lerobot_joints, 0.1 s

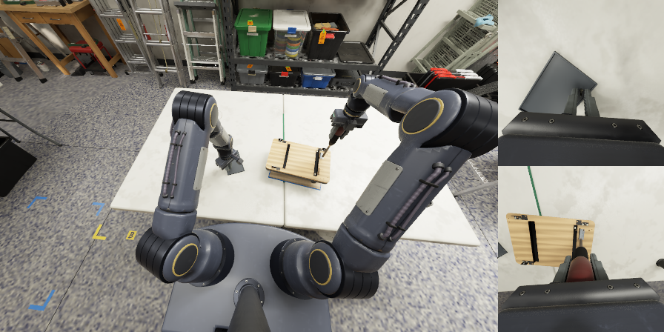R joints -2 37 -15 73 -12 68 -5, 554 -318 267, 1 0 -100, -1 -100 0, 35. L joints -17 64 -24 93 4 27 57, 496 162 19, 0 0 -100, -82 57 0, 12. Torso joints 561. Base. Camera 42 6 800, 52 5 -85, 10 -100 0
{"right_j1.pos": -1.9, "right_j2.pos": 36.7, "right_j3.pos": -14.8, "right_j4.pos": 73.3, "right_j5.pos": -12.1, "right_j6.pos": 67.6, "right_j7.pos": -5.2, "right_grip.pos": 31, "left_j1.pos": -17.2, "left_j2.pos": 64.3, "left_j3.pos": -24.5, "left_j4.pos": 92.6, "left_j5.pos": 4.0, "left_j6.pos": 27.3, "left_j7.pos": 57.5, "left_grip.pos": 11, "t1.pos": 561.0, "forward.pos": 0.0, "left.pos": 0.0, "turn_left.pos": 0.0}

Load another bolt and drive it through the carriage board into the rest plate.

{"right_j1.pos": -1.5, "right_j2.pos": 37.3, "right_j3.pos": -14.7, "right_j4.pos": 72.7, "right_j5.pos": -11.8, "right_j6.pos": 67.9, "right_j7.pos": -5.6, "right_grip.pos": 0, "left_j1.pos": -17.1, "left_j2.pos": 64.5, "left_j3.pos": -24.4, "left_j4.pos": 92.5, "left_j5.pos": 4.0, "left_j6.pos": 27.3, "left_j7.pos": 57.4, "left_grip.pos": 11, "t1.pos": 560.8, "forward.pos": 0.0, "left.pos": 0.1, "turn_left.pos": 0.0}
